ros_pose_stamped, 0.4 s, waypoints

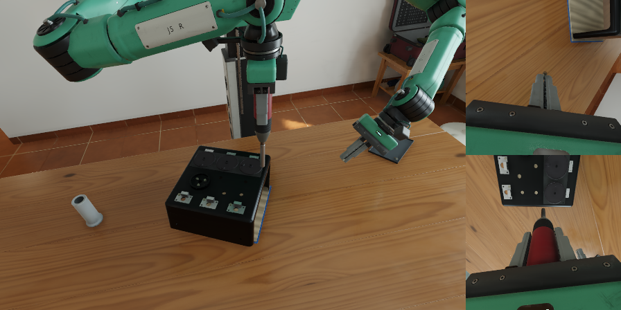R 529 -84 331, 0 1 -100, -97 26 0, 36. L 475 179 96, 0 -69 -73, -62 -57 54, 2. Camera 964 -194 624, -74 7 -67, 16 98 -8
right_pose: {position: {x: 0.5295, y: -0.0836, z: 0.3310}, orientation: {x: -0.608, y: 0.794, z: 0.002, w: 0.003}}
right_gripper: {position: 0.0360}
left_pose: {position: {x: 0.4748, y: 0.1789, z: 0.0959}, orientation: {x: 0.878, y: -0.304, z: 0.119, w: 0.349}}
left_gripper: {position: 0.0016}

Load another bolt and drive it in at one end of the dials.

right_pose: {position: {x: 0.5393, y: -0.0262, z: 0.3370}, orientation: {x: -0.608, y: 0.794, z: 0.002, w: 0.004}}
right_gripper: {position: 0.0004}
left_pose: {position: {x: 0.5044, y: 0.0954, z: 0.1198}, orientation: {x: 0.740, y: -0.433, z: 0.263, w: 0.443}}
left_gripper: {position: 0.0000}
